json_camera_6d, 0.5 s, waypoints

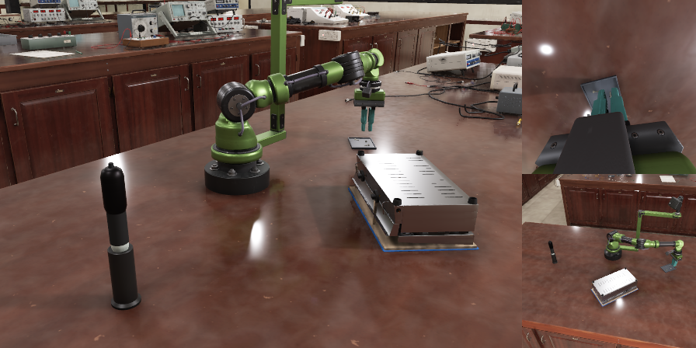R 351 -156 1629, 0 94 35, 99 5 -12, 11. Camera 479, 0 -94 -35
{"arm": {"position": [0.351, -0.156, 1.629], "rotation": [0.126, -0.351, 0.928, 0.992, 0.047, -0.117], "gripper": 0.011}}

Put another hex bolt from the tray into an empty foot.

{"arm": {"position": [0.347, -0.112, 1.608], "rotation": [0.087, -0.353, 0.932, 0.996, 0.031, -0.081], "gripper": 0.011}}
